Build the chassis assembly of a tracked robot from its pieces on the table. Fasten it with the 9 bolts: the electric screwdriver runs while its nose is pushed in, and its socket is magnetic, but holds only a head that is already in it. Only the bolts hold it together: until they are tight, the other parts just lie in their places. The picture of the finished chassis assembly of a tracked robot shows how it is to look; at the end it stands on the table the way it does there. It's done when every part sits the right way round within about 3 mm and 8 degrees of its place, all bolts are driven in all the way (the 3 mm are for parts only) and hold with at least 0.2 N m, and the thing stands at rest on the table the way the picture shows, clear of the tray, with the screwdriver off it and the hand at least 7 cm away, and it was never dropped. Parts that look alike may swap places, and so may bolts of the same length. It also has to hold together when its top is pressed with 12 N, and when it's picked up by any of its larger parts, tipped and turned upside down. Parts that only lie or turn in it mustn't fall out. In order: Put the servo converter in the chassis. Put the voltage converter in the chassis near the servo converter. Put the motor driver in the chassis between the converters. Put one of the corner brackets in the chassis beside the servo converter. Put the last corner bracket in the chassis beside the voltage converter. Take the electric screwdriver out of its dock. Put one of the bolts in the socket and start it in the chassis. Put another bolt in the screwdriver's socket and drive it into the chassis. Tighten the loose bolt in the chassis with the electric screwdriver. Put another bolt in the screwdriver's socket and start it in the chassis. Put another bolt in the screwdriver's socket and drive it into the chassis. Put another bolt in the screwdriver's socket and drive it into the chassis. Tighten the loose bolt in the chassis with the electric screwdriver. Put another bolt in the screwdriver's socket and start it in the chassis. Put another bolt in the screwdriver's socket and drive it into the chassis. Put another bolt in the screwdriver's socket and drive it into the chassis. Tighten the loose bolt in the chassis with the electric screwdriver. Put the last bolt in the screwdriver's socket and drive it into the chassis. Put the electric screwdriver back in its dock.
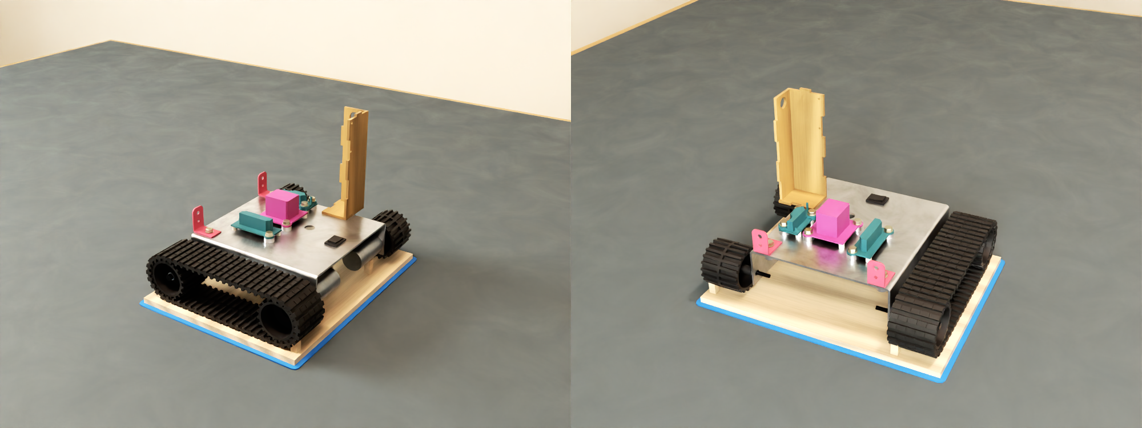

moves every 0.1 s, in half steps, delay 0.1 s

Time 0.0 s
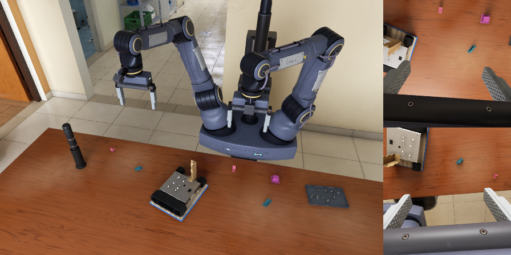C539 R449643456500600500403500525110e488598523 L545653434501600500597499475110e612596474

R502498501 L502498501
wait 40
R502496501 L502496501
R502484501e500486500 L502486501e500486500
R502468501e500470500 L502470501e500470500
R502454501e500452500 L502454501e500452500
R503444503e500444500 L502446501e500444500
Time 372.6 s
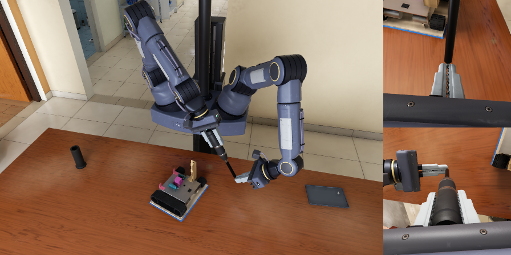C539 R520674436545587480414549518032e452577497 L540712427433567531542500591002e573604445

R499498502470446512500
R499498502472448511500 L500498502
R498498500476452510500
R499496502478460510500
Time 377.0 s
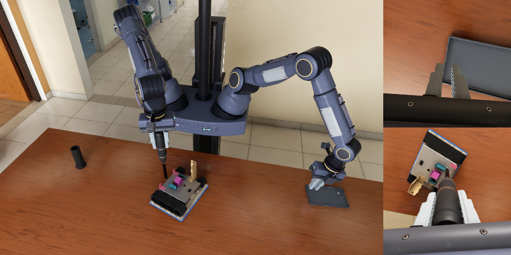C539 R469667424502600500400502498032e444580494 L621722422483598508597518485012e598605457

R490542500 L600512496484548479500
R497532503 L584510498487540483500
R497524503500500502500 L572510499490534484500
L548510500493522489500
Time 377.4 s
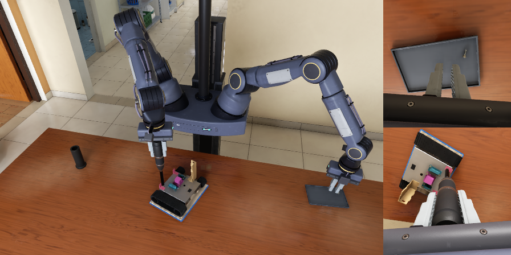C539 R467675424500600500400500499032e445582491 L639725421497600502590503456012e604608459

R499502502 L525514500496512493500
L509516502
L502514501500502498500
L499508502
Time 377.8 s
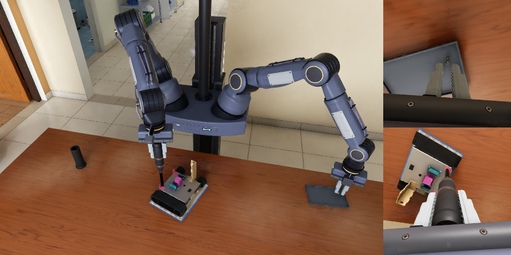C539 R467675424500600500400500499032e445582491 L643728421500600500587500450012e606611458

hold
L499498502
hold
hold
hold
R499496502
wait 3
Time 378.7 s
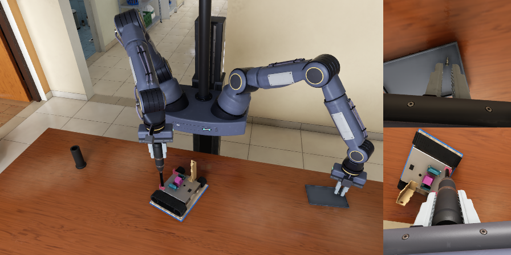C539 R467675424500600500400500499032e445582491 L643729421500600500587500450012e606611458

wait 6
L499500502
R499500502 L499506502
L499508502
L499508502
R499498502 L499504502
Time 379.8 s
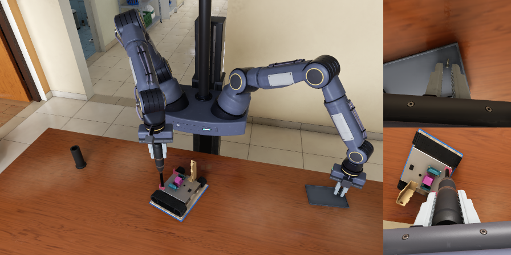C539 R467676424500600500400500499032e445582490 L643730421500600500587500450012e606613458

L499502502
R499500502
R499502502 L498500500500500500488
R499502502
